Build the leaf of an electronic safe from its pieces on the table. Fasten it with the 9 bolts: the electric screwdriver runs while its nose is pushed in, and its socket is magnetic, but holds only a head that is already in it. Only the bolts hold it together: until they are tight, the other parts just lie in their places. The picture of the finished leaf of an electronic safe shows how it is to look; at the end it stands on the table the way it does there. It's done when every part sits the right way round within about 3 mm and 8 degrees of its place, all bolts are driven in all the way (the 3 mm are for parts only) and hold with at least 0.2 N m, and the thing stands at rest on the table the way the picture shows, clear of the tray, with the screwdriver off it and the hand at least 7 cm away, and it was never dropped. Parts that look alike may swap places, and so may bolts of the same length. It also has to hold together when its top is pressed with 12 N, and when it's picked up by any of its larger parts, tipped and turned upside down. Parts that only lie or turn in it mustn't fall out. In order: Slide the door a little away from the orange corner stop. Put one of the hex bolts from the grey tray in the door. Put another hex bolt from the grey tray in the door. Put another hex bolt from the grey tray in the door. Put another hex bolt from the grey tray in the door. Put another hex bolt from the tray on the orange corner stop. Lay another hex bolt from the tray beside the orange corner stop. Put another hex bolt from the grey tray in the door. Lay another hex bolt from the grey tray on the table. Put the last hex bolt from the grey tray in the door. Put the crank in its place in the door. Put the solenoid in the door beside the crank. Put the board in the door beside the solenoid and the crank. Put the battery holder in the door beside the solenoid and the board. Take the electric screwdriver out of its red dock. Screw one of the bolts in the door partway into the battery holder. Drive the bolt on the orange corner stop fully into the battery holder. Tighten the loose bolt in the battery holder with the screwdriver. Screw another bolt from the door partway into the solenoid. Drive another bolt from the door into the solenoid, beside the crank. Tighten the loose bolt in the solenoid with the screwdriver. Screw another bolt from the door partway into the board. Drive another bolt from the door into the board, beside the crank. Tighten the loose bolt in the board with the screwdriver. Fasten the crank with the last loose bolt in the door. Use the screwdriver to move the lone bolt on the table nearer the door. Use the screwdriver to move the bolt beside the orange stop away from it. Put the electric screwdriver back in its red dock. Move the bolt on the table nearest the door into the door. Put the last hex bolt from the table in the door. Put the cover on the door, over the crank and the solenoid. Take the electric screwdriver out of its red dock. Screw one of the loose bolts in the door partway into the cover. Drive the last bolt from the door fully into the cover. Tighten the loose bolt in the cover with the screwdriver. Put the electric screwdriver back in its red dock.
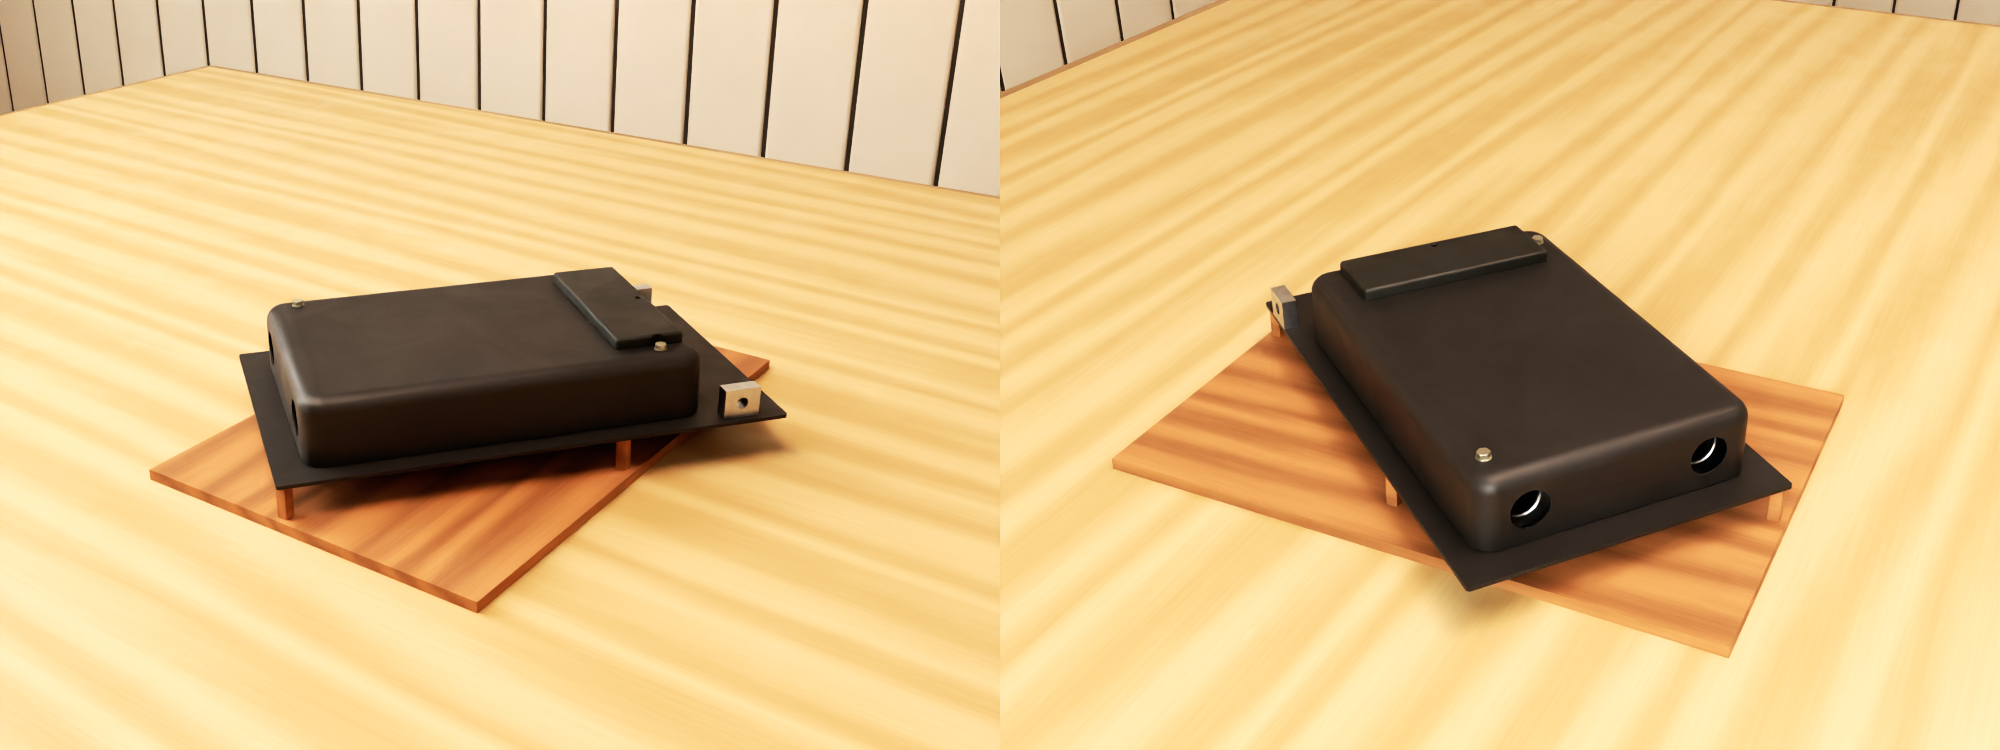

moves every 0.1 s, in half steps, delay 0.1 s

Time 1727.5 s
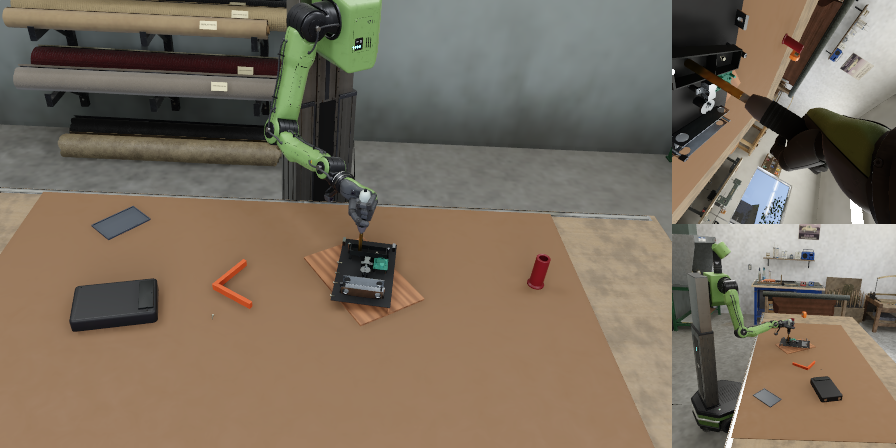C537 R526751585489511401599502489000t535564603i520537568m505537567r491534561e464745693

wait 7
Rr499509492
hold
hold
hold
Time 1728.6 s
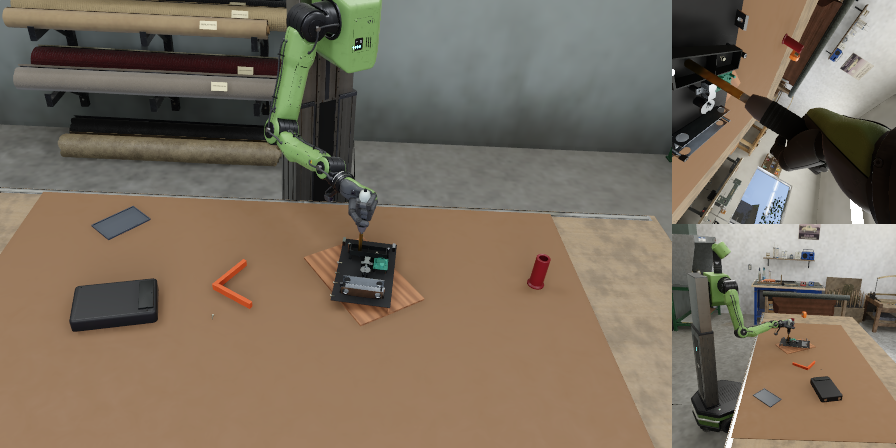C537 R526751585489511401599502489000t535564603i520537568m505537567r490534561e464745694

hold
Rm501508490
Rr499510493
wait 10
R501506494
R500502496r500510493
R500500498m500509490
R502498500i501507489
R502496502
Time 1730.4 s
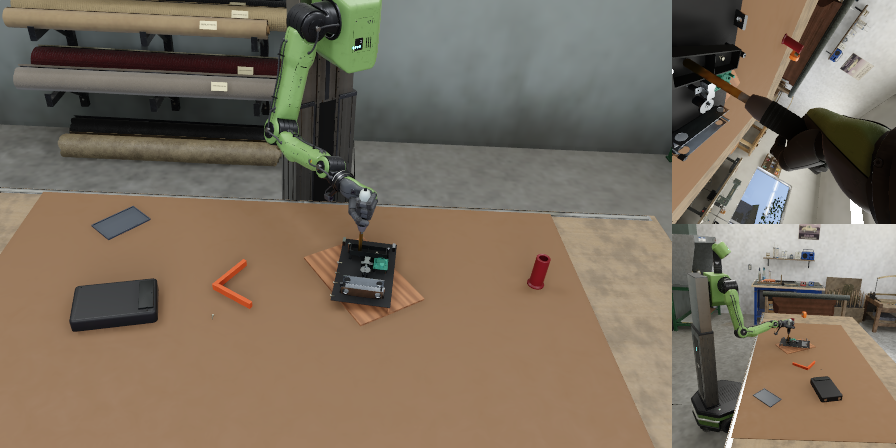C537 R526751585489511401599503490000t535564603i520537568m506537567r491534561e464745694

R502496500
R502494500
R502492500
R502490502
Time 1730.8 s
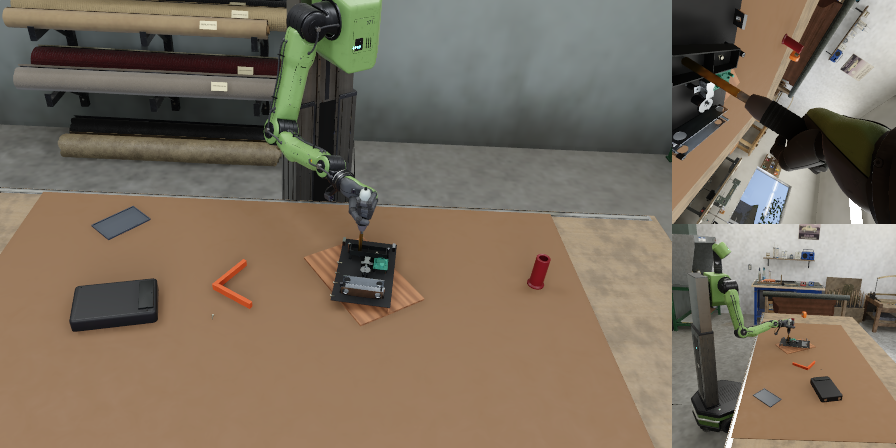C537 R526750585489511401599503490000t535564603i520537568m506537568r491534561e464745694

hold
hold
Rr499509492
hold
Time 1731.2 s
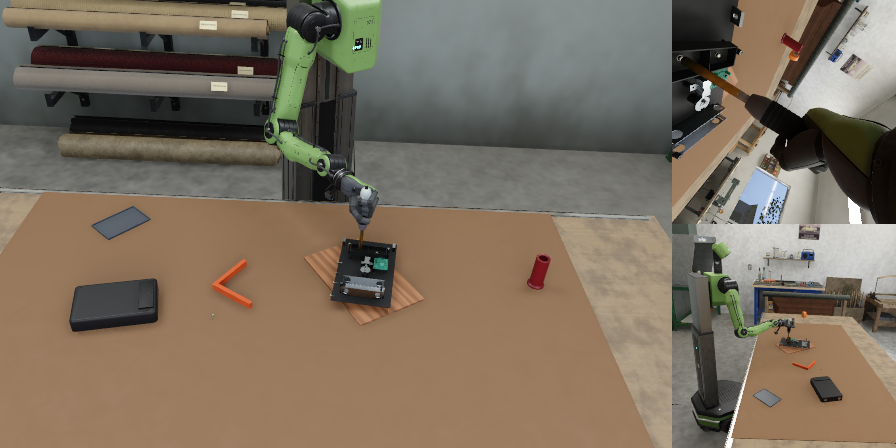C537 R527749585490510401599503490000t535564603i520537568m506537568r491534561e464745693

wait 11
Rr499510493
hold
R500496504m499508489
R498490504
R498484504
R498484502
R500488502
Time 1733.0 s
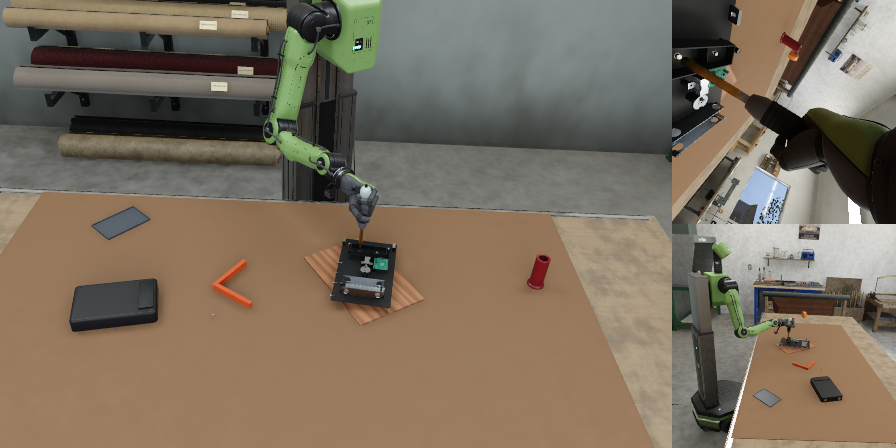C537 R526747586489510401599503490000t535564603i520537568m505537567r491534561e463745693

Rm500508490
hold
Rm501508490
hold
hold
Rr499509492
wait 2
R500498504
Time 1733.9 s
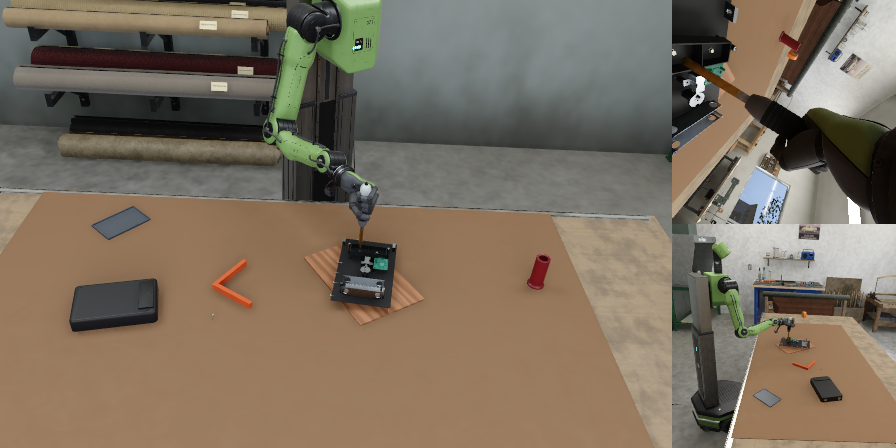C537 R526746585489510401599503490000t535564603i520537568m506537567r490534561e463744693

hold
hold
hold
hold
hold
hold
hold
hold
Rr499510493
hold
hold
hold
Rm500508490
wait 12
Rr500510492
hold
hold
hold
hold
hold
hold
hold
hold
Rr499510493
hold
hold
Rm499509490
hold
R506494503
R520476500500502500500
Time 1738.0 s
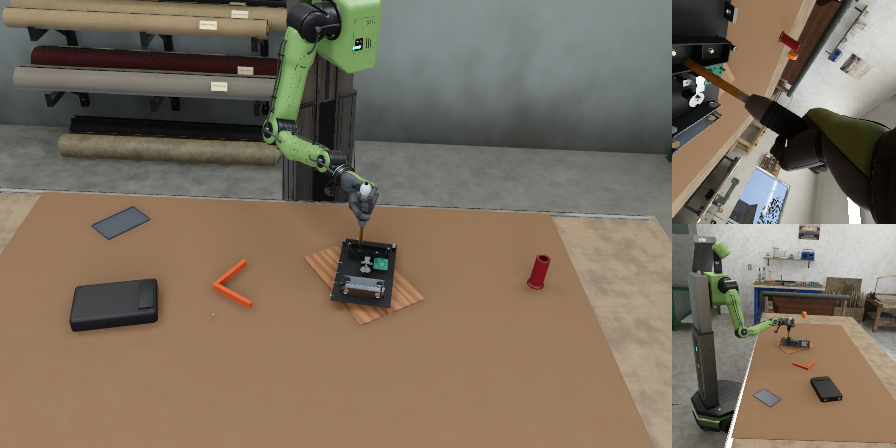C537 R526746586489510401599503490000t535564603i520537568m505537567r491534561e463744693

R537454495
R549436496500502500500m500508490
R550438498
R542472500m501508490
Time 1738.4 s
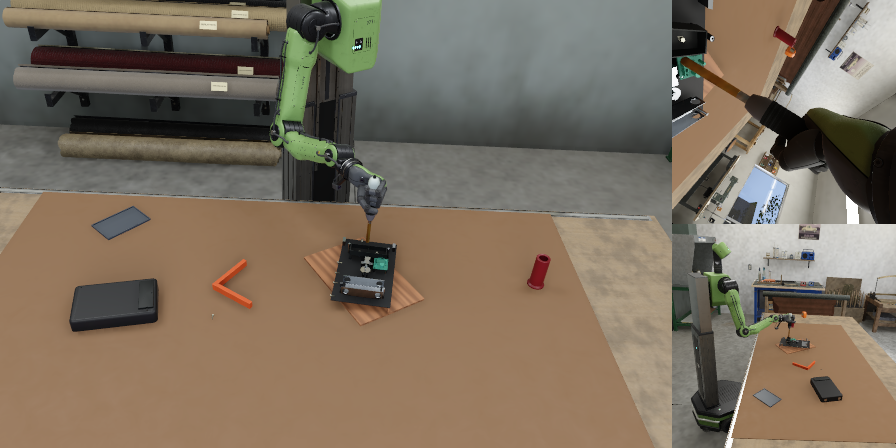C537 R533738584488510401599503488000t535564603i520537568m505537568r491534561e470745691

R528510500
R512534503r499509492
R502532504
R499520506
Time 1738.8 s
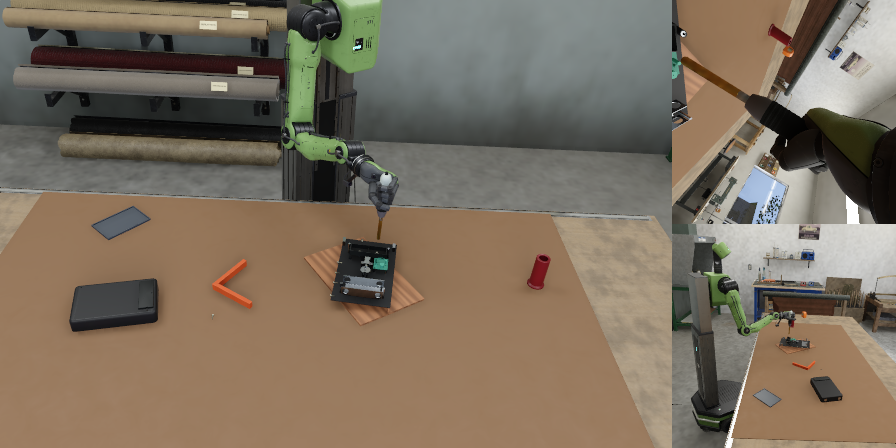C537 R539737584488510401599503489000t535564603i520537568m506537568r491534561e477746690

hold
R502500504502500498500
hold
hold
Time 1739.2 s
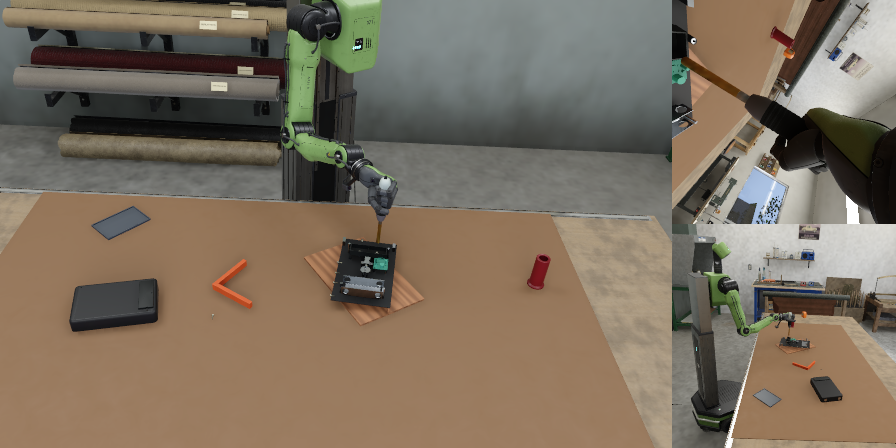C537 R539740584489510401599503489000t535564603i520537568m506537567r491534561e477746691

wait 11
Rr499510493
Rm500508490
hold
hold
hold
hold
hold
hold
hold
hold
hold
hold
Rm500508489
hold
hold
hold
hold
hold
hold
hold
hold
hold
Rr499509492
hold
hold
hold
hold
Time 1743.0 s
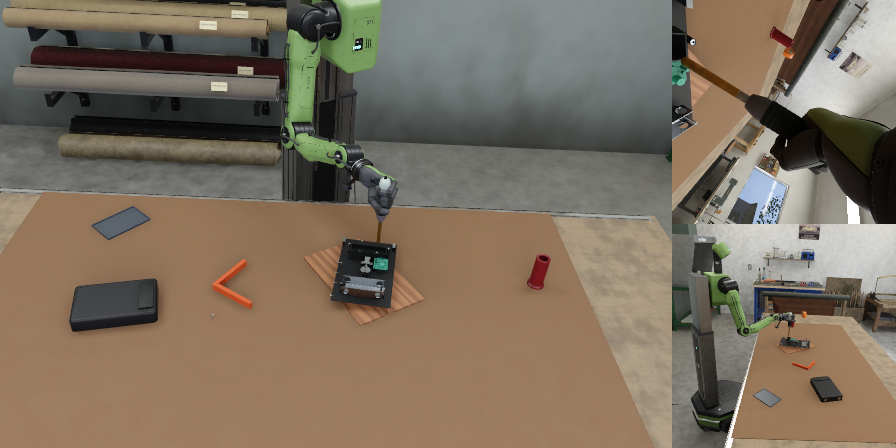C537 R539740584489510401599503489000t535564603i520537568m505537567r491534561e477746691

Rm500509490
hold
Rr500510493
hold
hold
hold
hold
hold
hold
hold
hold
hold
hold
Rr499509492
hold
hold
hold
hold
Rr499510493
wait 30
Rm501508490
hold
hold
hold
hold
hold
hold
hold
Rm500508490
Rr499509492
hold
hold
hold
hold
hold
hold
hold
Rm500509490
hold
hold
hold
hold
hold
hold
Rr500510493
hold
Rm499508490
hold
hold
hold
Rr499510493
Rm500508490
hold
hold
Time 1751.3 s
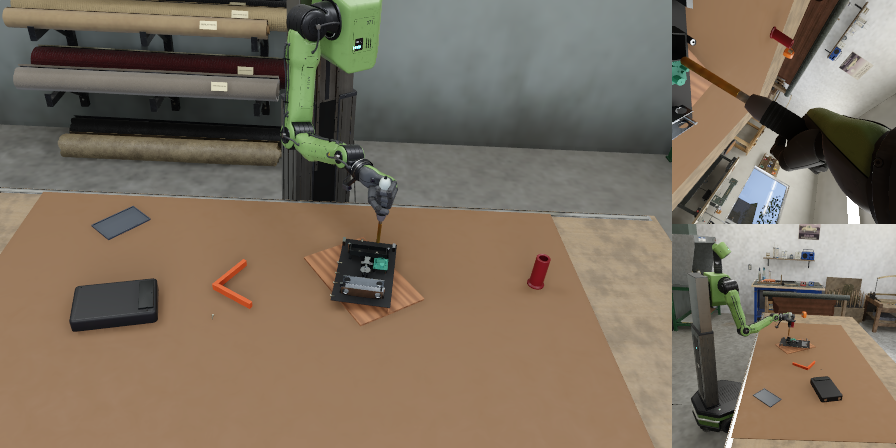C537 R539740584489510401599503489000t535564603i520537568m506537567r491534561e477746691

Rm501508490
hold
hold
hold
Rr499509492
hold
hold
hold
hold
hold
hold
Rm500508490
hold
hold
hold
hold
hold
hold
hold
hold
hold
hold
Rr499510493
hold
hold
hold
hold
hold
hold
Rm499508489
hold
hold
hold
Rm500508490
hold
hold
Rm501508490
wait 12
Rr500509492
hold
hold
Rm500509490
hold
hold
hold
Rr499510493
hold
hold
hold
hold
hold
Rm499508490
hold
hold
hold
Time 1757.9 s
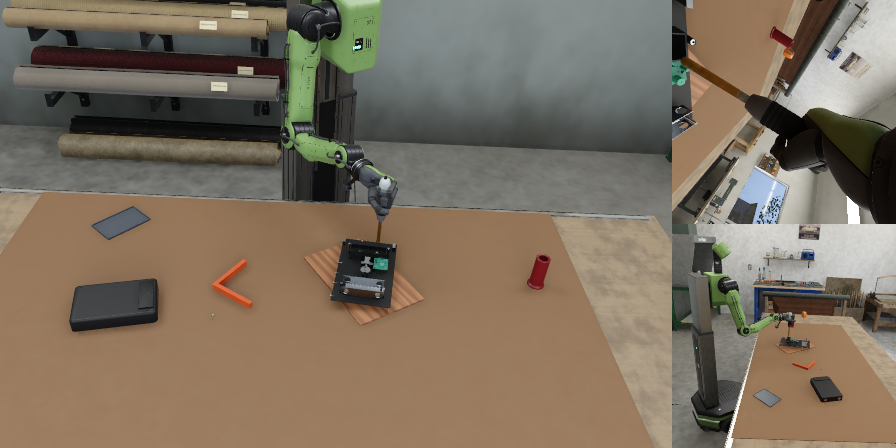C537 R539740584489510401599503489000t535564603i520537568m506537567r491534561e477746691

hold
Rm500508490
hold
Rm501508490
hold
hold
Rr499509492
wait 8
R502506502500500500500
R502516502
R502524502500498500500
R502522502r499510493
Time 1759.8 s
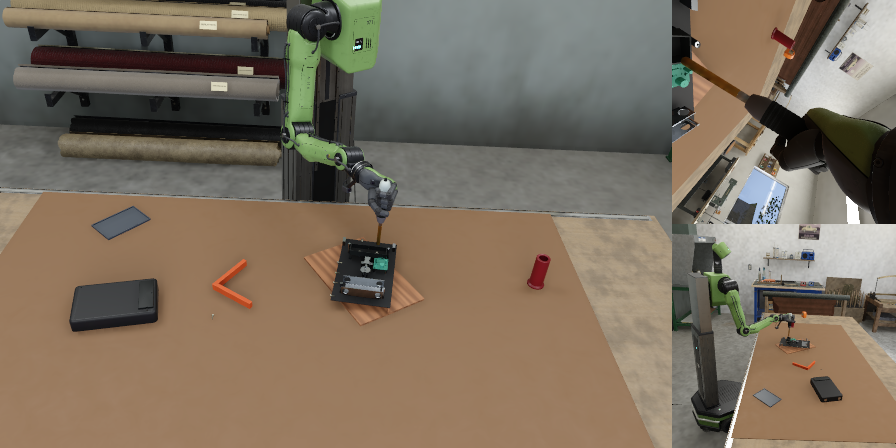C537 R539743584489510401599503489000t535564603i520537568m506537567r491534561e477746692

R500520502
R500514502m500508490
R500510502
R500508502
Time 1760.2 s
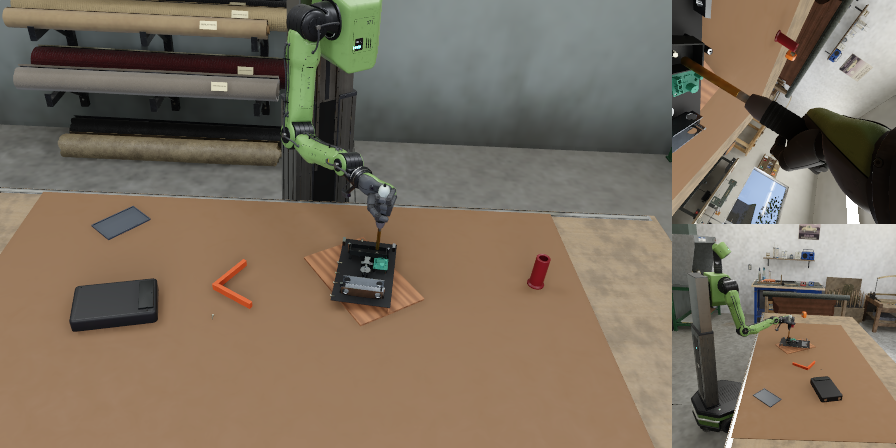C537 R539746584489509401599503490000t535564603i520537568m506537567r490534561e477747693

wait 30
Rm499508489
hold
Rr500509492
hold
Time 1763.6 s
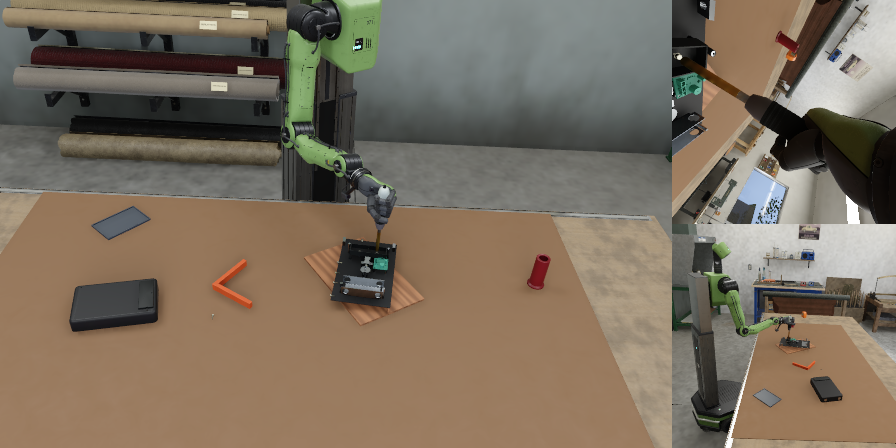C537 R539747584489509401599503490000t535564603i520537568m505537567r491534561e477747693

hold
Rm500508490
hold
Rm501508490
hold
Rr499510493
hold
hold
hold
hold
hold
hold
Rm500509490
hold
hold
hold
hold
hold
hold
hold
hold
hold
hold
hold
hold
hold
hold
hold
hold
hold
Rr498509492
hold
hold
hold
hold
Rr500510493
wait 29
Rr499509492
hold
hold
hold
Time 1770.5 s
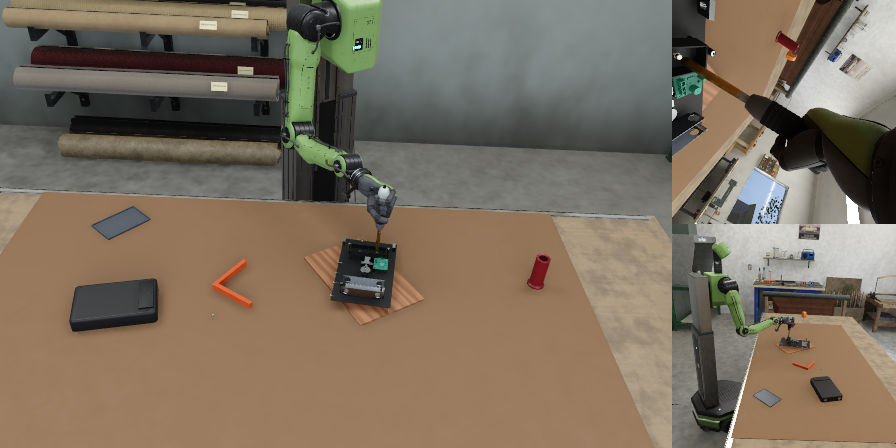C537 R539747584489509401599503490000t535564603i520537568m505537567r491534561e477747693

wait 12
Rr500510493
Ri501507490m500508489
hold
hold
hold
R502500502r499510493
R502502502
R500504502
R500504502
hold
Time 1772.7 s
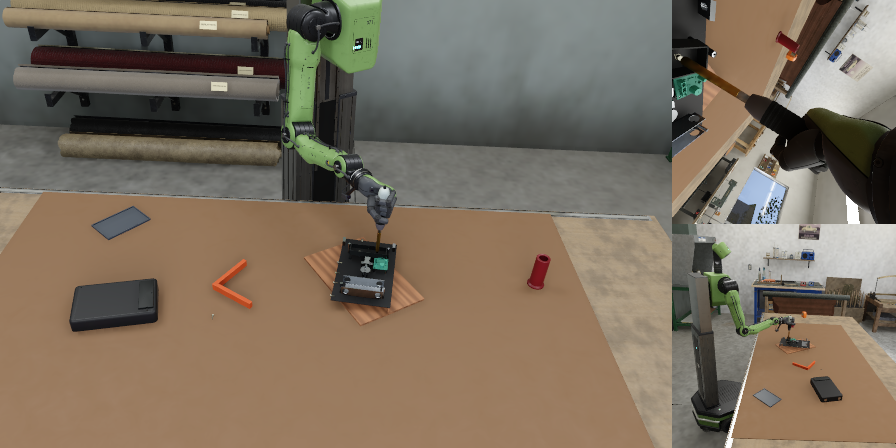C537 R539747584489509401599503490000t535564603i520537568m505537567r491534561e477747693

hold
hold
hold
hold
hold
Rm500508490
hold
Rr499509492
hold
Ri501507489
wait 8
R500502502
R500504502
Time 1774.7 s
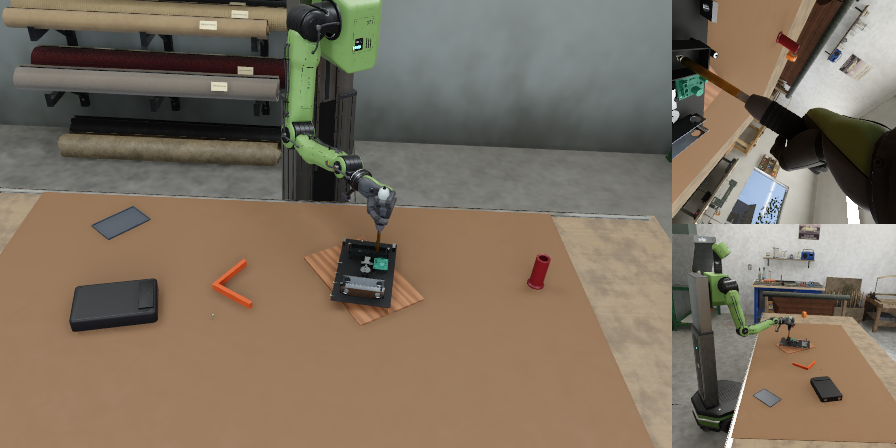C537 R539748584490509401599503490000t535564603i520537568m505537567r491534561e477747693

R500504502r499510493
R502502502
Rm500509490
R500502502
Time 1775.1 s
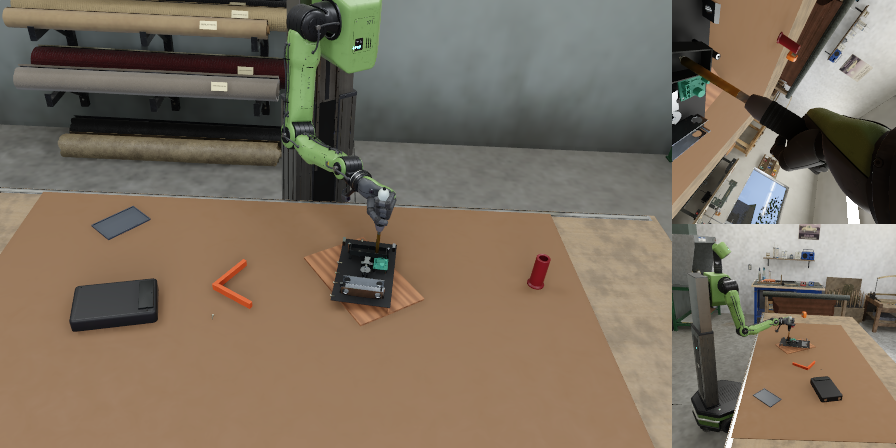C537 R539749584490509401599503490000t535564603i520537568m505537567r490534561e477747693

hold
R500500500
hold
R500502500
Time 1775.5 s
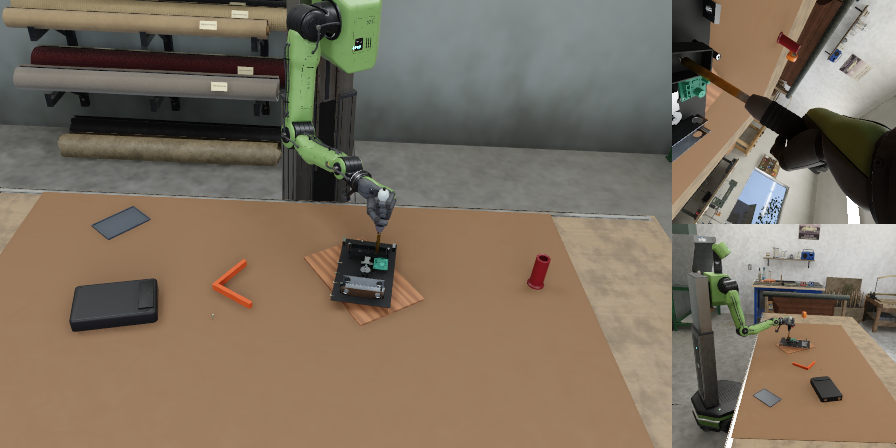C537 R539749584489510401599502490000t535564603i520537568m505537568r490534561e477747693

R500502500
R500500500
R502502500
hold
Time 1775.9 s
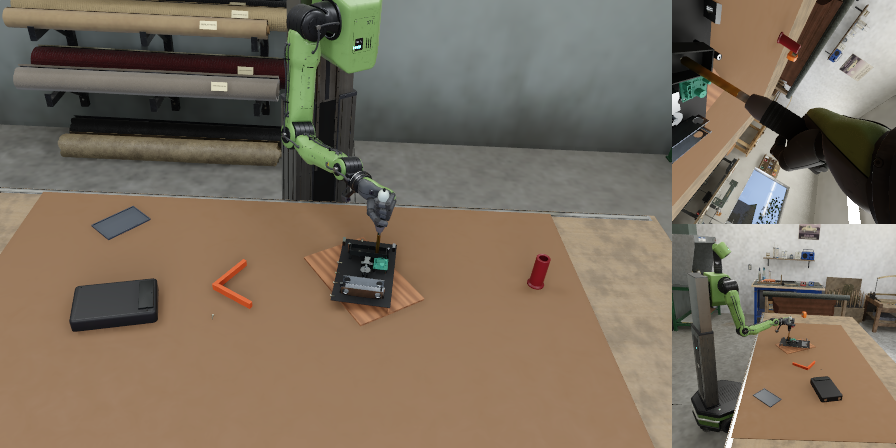C537 R539749584489510401599502490000t535564603i520537568m505537568r490534561e477747693

R500504500
hold
R498506498
hold
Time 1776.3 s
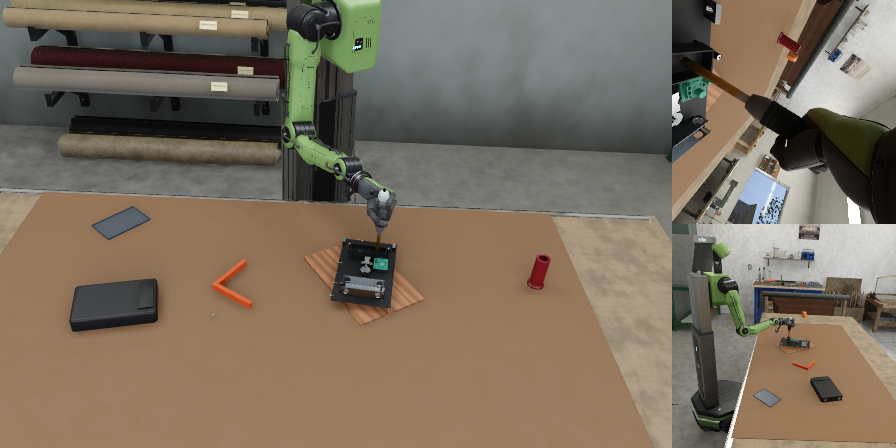C537 R539749584489510401599502490000t535564603i520537568m505537568r490534561e478747693

R498506498
R500506500m501508490
hold
hold
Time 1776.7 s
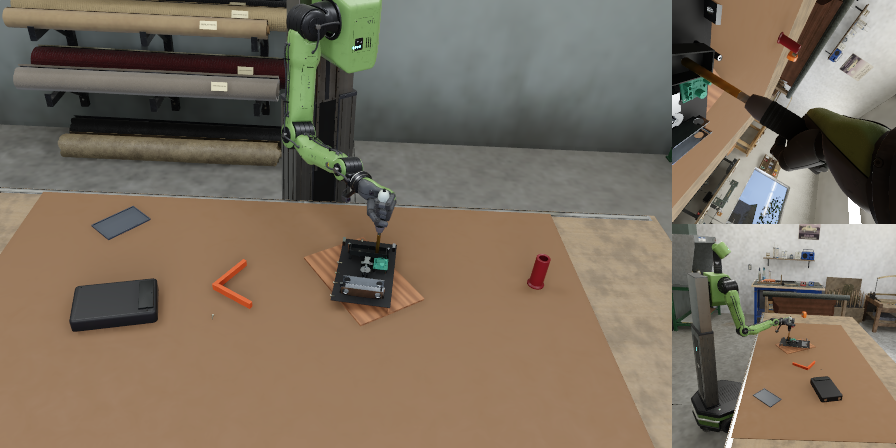C537 R539750584489510401599502490000t535564603i520537568m506537568r490534561e478747693

hold
hold
hold
hold
